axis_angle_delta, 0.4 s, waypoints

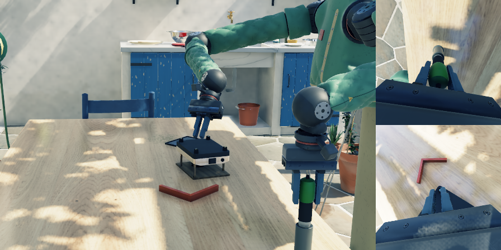R 682 287 147, 33 57 -76, 84 -54 -4, 13. L 535 906 158, 0 0 -100, 99 -10 0, 37. Camera 951 1983 593, -13 -96 -24, -99 13 2

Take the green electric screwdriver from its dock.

right position: 0.0 -1.0 0.1; rotation: -0.97 0.25 -0.01 0.6
left position: 0.0 0.0 0.4; gripper: 0.1
